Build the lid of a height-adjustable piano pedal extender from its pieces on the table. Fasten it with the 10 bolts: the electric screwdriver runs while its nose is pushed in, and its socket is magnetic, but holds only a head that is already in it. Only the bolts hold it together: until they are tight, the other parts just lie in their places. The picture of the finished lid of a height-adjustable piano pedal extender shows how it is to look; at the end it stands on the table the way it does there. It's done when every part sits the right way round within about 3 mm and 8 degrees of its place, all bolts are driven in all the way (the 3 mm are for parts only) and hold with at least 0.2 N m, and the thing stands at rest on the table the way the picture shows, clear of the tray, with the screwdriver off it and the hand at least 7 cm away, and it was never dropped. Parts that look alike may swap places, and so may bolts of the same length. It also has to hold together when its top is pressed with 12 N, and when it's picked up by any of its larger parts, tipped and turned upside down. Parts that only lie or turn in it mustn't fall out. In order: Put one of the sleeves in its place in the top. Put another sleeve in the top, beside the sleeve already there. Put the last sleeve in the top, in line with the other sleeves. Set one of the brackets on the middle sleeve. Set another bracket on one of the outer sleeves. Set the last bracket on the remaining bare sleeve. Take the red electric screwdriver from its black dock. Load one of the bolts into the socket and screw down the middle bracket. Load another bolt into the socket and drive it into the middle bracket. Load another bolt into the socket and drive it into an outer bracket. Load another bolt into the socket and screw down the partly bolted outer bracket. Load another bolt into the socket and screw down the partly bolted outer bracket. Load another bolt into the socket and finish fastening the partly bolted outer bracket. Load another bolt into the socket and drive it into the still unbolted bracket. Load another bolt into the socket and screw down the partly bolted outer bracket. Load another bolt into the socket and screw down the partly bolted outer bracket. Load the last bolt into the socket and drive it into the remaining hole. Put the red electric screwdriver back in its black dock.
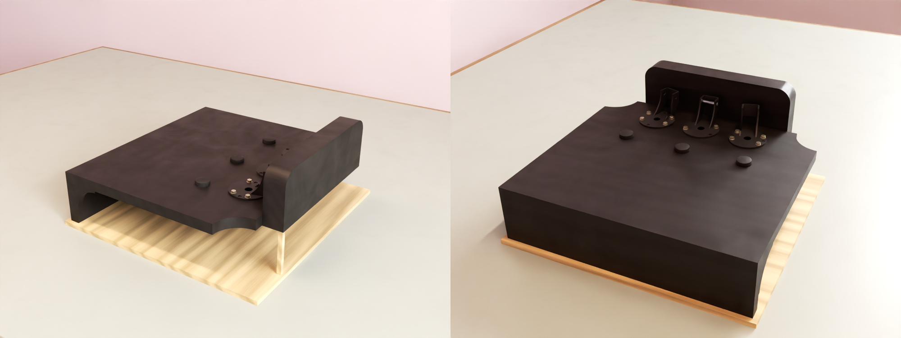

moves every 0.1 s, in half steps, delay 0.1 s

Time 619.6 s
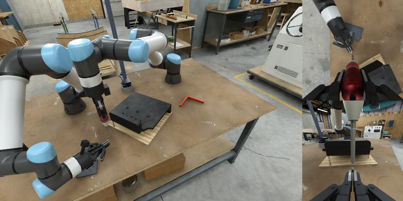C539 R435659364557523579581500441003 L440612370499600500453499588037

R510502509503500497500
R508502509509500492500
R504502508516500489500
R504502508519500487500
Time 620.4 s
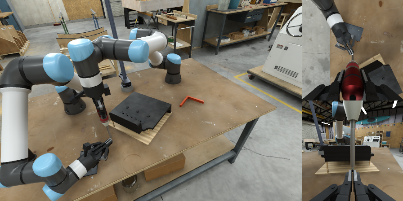C539 R438660367559502581581500441003 L440612370499600500453499588037

R500492500
R500490500
R500492500
R500494500
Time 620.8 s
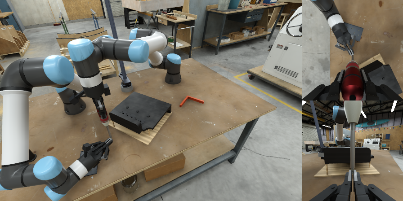C539 R438658367559500581581500441003 L440612370499600500453499588037

hold
hold
hold
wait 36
R504498501503500499506
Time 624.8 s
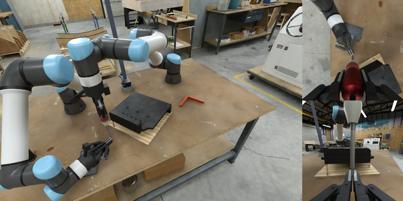C539 R438658367559501581581500441003 L440611370499600500453499588037

R507500504
R504500506
R493498502500500500500
R489498501
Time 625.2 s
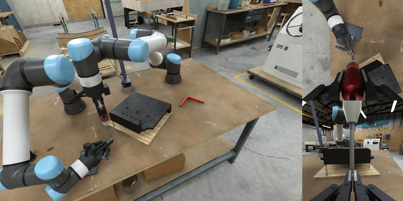C539 R438658368559500581581500441002 L440611370499600501453499588037

hold
R501500503 L500502500501496498500
R508500501 L500502500501488498500
R511498499 L500502500500474500500
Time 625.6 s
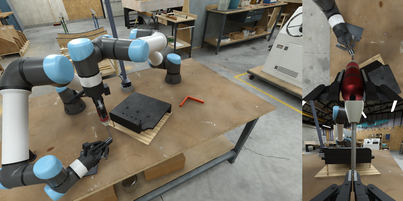C539 R438659368559500581581500441002 L440612370499600501450499586037

L498500499499456502500
R498496499 L497500501499444502500
R490496499 L497500501501438503500
R490496499 L498496499501436503500
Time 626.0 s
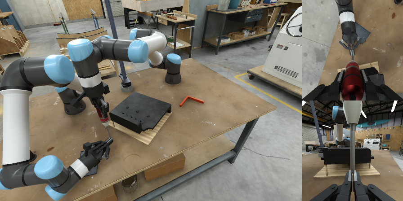C539 R438658368559500581581500441002 L439612370499600499420499560037

R496498499 L500498500502436501500
R502500501 L502500501503436499500
L501500503503436499500
R500500500 L499500502502436501500
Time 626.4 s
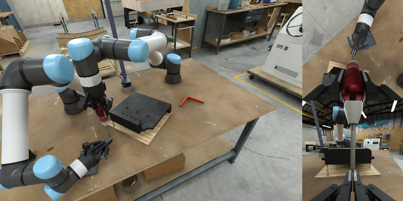C539 R438658368559500581581500441002 L440612369499600500401499516037

R498498499 L499500502502434501500
L500500500504456501500
R500498500 L500500500502488501500
L499500502502512501500
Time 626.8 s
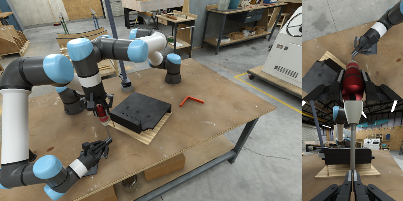C539 R438658368559500581581500441002 L440612369499600500401499485037

L499500502502522501500
R502500501 L500500500502522501500
L502500501502518501500
R500500500 L501500503500512500500
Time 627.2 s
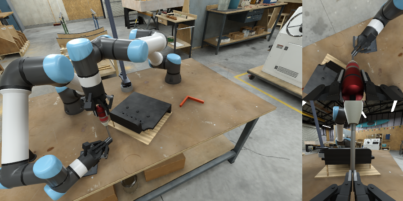C539 R438658369559500581581500441002 L440612369499600500400499500037

hold
hold
L500500500502500501500
hold
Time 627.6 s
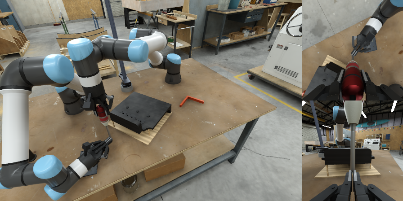C539 R438658368559500581581500441002 L440612370499600500400499502037

hold
L500498500
hold
hold
hold
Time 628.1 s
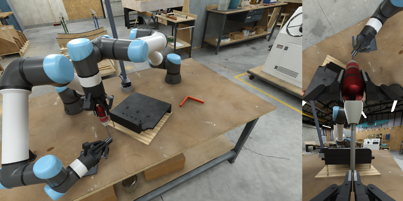C539 R438658368559500581581500441002 L440612370499600500400499502037

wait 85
R500502500500500500514
R500502500500500500503
R499500497
R491504489
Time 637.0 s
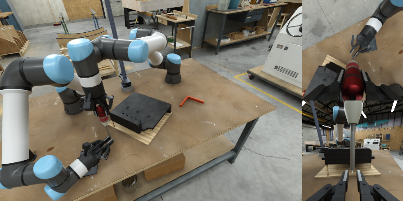C539 R438658368559500581581500441007 L440612370499600500400499502037

R481510475
R473510466496502505500
R469506467492506512500
R473506481487510521500 L503484505
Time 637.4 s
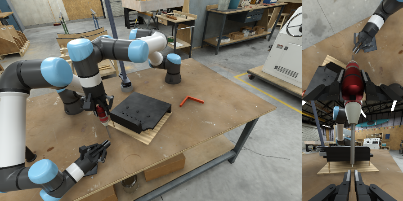C539 R433660363560503580580501440008 L440612370499600500400499502037

R478508495484512529500 L506468513500502500500
R483508501481512532500 L516448528500506500500
R481508500479512531500 L528438543500510500500
R480508502479514533500 L539432555498514499500
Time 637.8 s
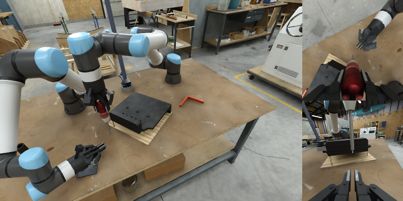C539 R429662361563524574574510433008 L442604374499600501400499505037

R482508504481514534500 L546436564500518500500
R484508505479514533500 L552448574501518498500
R482508504479514531500 L553460581501520498500
R482508504479512531500 L550486584501522498500
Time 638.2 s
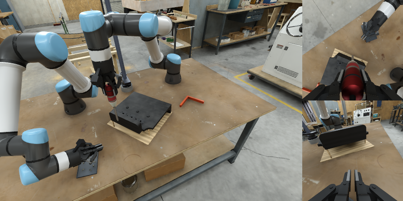C539 R425664362562548562563516424008 L452592388499600500402499518037

R482510503479512533500 L551512582500520500500
R482510503481514534500 L548536577499518497500
R482508504481514534500 L541544568499516497500
R480508504479512533500 L531546552501514498500
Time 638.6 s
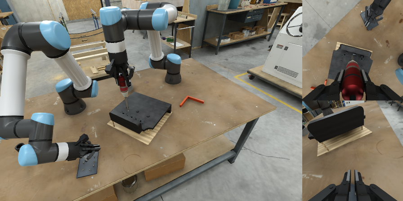C539 R420666363553569549551519416008 L463597405500600499406500533037

R481508500479512533500 L520542534
R480508502481512532500 L511544516501504498500
R480506504481512532500 L503544503500502500500
R480506504479512531500 L499538497
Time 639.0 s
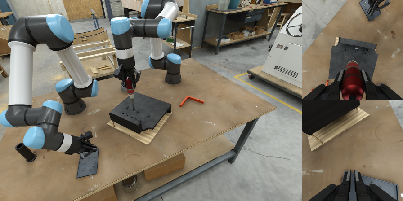C539 R416668363539586533539517410008 L467607412500600499408500538037

R480508502479514533500 L499532497
R482508503481514532500 L500518500
R480508502481512532500 L500506500
R480506502481512534500
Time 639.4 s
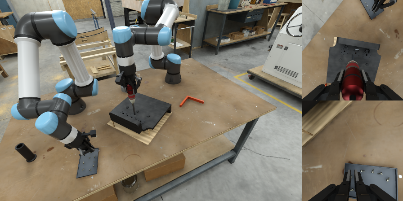C539 R412669364520596517526512404008 L467614412500600499408500538037

R480506502481512532500
R480506502482510528500
R482506503485510527500
R488504504489508522500
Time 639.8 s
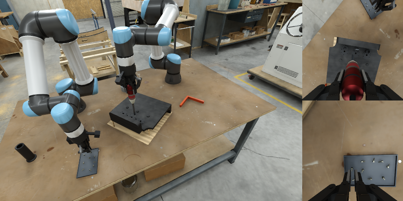C539 R407670364499600503515503401008 L467613411500600499407500538037

R493504502493504515500
R496502501
hold
hold
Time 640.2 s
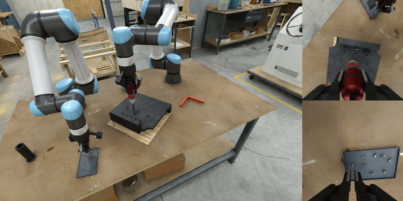C539 R406671364491600499512500401008 L467613411500600499407500538037

hold
hold
hold
hold
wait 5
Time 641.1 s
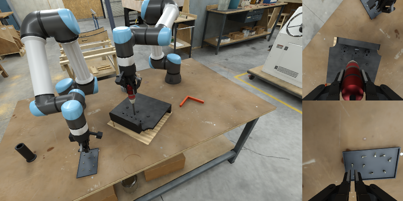C539 R406671364490600499512500401008 L467613411500600499407500538037

hold
hold
hold
hold
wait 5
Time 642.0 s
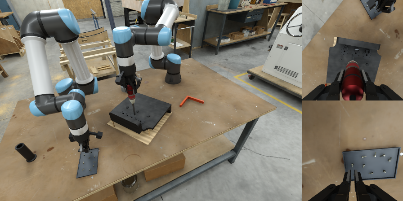C539 R406671364490600499512500401008 L467613411500600499407500538037

hold
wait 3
L498498499
L493500496
L491502495
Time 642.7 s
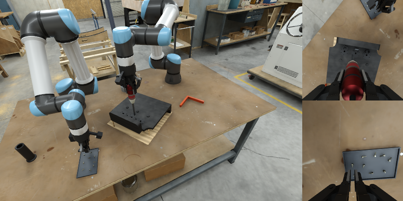C539 R406671364490600499512500401008 L466614411500600499407500538037

L493502496
L497502497
L498504499
L500504500
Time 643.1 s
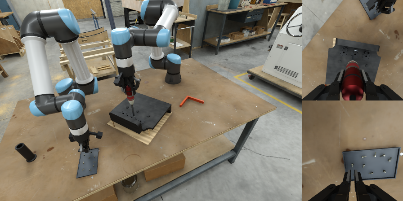C539 R406671364490600499512500401008 L465615410500600499407500538037

L500502500
L500504500
L500506500
L498508499
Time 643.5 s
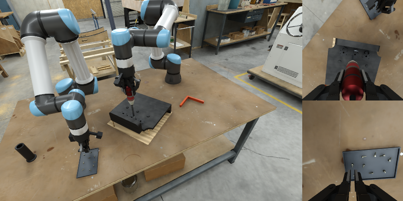C539 R406671364490600499512500401008 L465615410500600499407500538037

L500500500
hold
hold
hold
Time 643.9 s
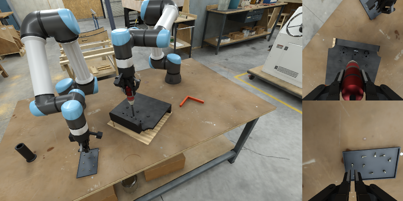C539 R406671364490600499512500401008 L465615410500600499407500538037

hold
hold
hold
hold
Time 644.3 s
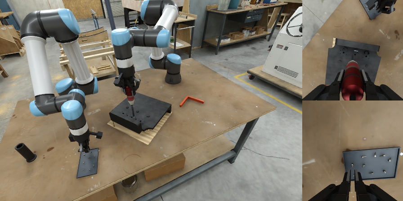C539 R406671364490600499512500401008 L465615410500600499407500538037

hold
hold
hold
hold
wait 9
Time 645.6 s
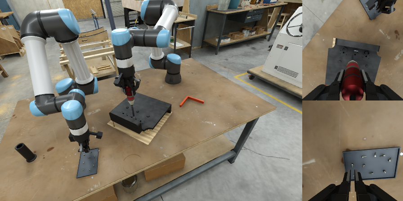C539 R406671364490600499512500401008 L465615410500600499407500538037

hold
hold
hold
hold
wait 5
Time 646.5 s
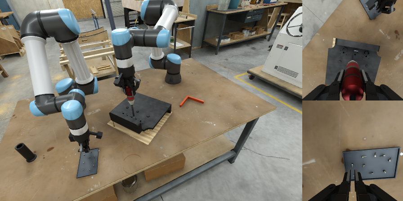C539 R406671364490600499512500401008 L465615410500600499407500538037

hold
hold
hold
hold
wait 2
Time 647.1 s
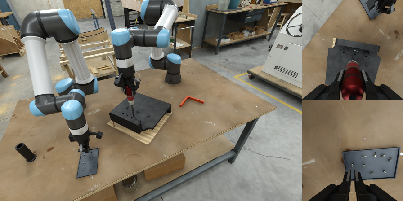C539 R406671364490600499512500401008 L465615410500600499407500538037

hold
hold
hold
hold
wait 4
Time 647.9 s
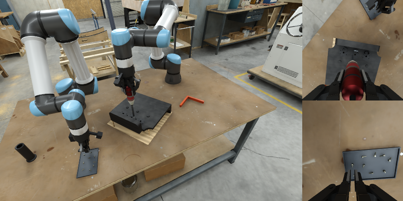C539 R406671364490600499512500401008 L465615410500600499407500538037

hold
hold
hold
hold
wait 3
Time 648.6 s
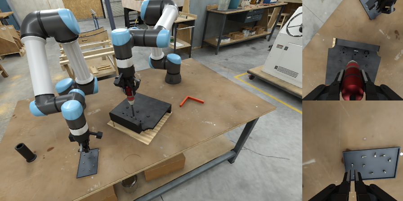C539 R406671364490600499512500401008 L465615410500600499407500538037

hold
hold
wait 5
R500502500
R500506500500502500500
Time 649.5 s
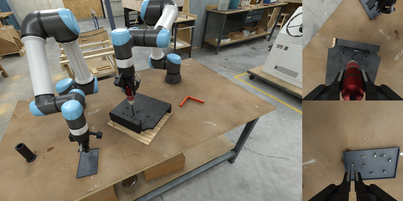C539 R406671364490600499512500401008 L465615410500600499407500538037

R499510502
R497510501500504500500
R498510499
R500512500500502500500
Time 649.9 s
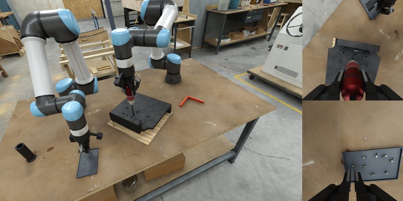C539 R405673364490600499510500401008 L465615410500600499407500538037

R500510500500502500500
R499508502
R499506502
R500506500
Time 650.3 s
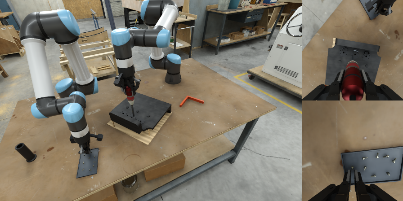C539 R405675364490600500509500400008 L465615410500600499407500538037

R498506499
R498506499
hold
R500502500
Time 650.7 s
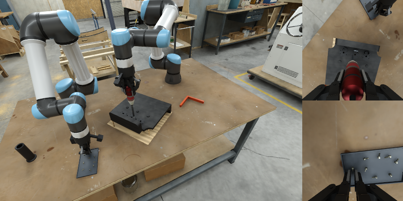C539 R405676364490600500509500400008 L465615410500600499407500538037

R500502500
R498504499
R498504499
R500500500 L500500500
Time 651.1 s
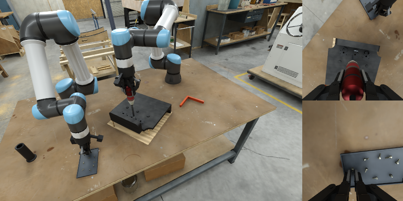C539 R405677364491600499509500400008 L465615410500600499407500538037

hold
hold
hold
hold
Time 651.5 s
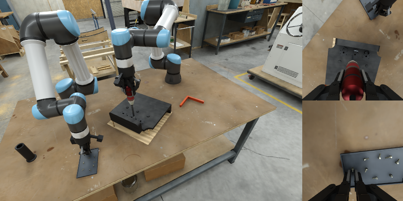C539 R405677364490600500509500400008 L465615410500600499407500538037

hold
hold
hold
hold
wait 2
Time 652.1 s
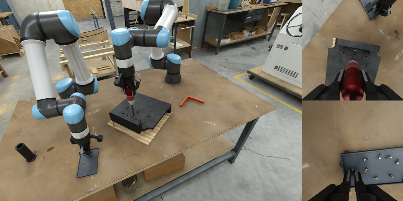C539 R405677364490600500509500400008 L465615410500600499407500538037

hold
hold
hold
hold
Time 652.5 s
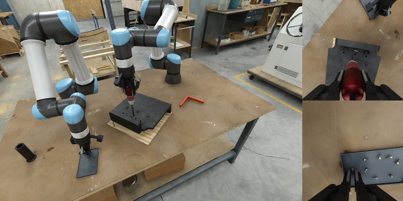C539 R405677364490600499509500400008 L465615410500600499407500538037

hold
hold
hold
hold
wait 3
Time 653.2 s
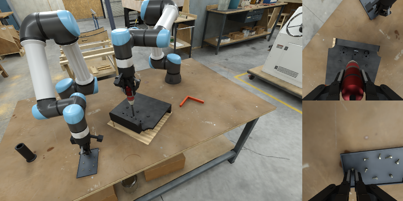C539 R405677364490600499509500400008 L465615410500600499407500538037

hold
hold
hold
hold
hold
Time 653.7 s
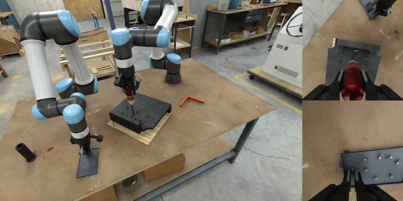C539 R405677364490600499509500400008 L465615410500600499407500538037

hold
hold
hold
hold
hold
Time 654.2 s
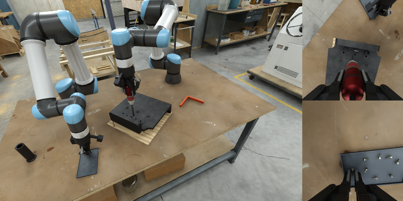C539 R405677364490600499509500400008 L465615410500600499407500538037

hold
hold
hold
hold
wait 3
